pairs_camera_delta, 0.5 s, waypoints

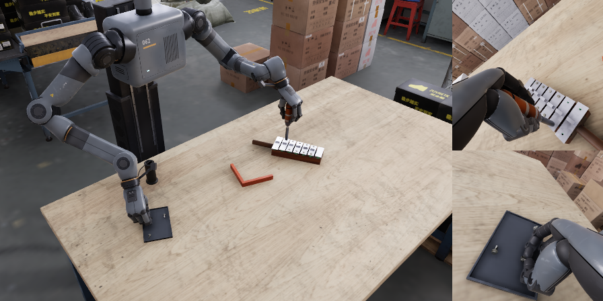R -273 247 1340, 24 74 63, 9 63 -77, 0, tips 18 40 106, 25 54 108, 6 45 64, -14 43 57. L 261 -136 1597, -1 78 62, -75 -42 51, 21, tips 17 -27 124, 25 -64 124, 6 -64 124, -14 -43 56. Base. Camera 991, -1 -81 -59

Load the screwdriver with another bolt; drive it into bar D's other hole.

R: position x=-2 y=+2 z=+3 rotation rx=+0.3 ry=+0.4 rz=+0.3 thumb thumb_x=+0 thumb_y=+3 thumb_z=+0 index index_x=+0 index_y=-3 index_z=-2 middle middle_x=+0 middle_y=+0 middle_z=+0 ring ring_x=+0 ring_y=+0 ring_z=+0 | L: position x=+0 y=+0 z=+0 rotation rx=+0.1 ry=+0.2 rz=-0.1 grip=-14 thumb thumb_x=+3 thumb_y=-32 thumb_z=-13 index index_x=+0 index_y=+14 index_z=-4 middle middle_x=+0 middle_y=+17 middle_z=-8 ring ring_x=+0 ring_y=+0 ring_z=+0 | base forward=+0 left=+0 turn_left=+0.0
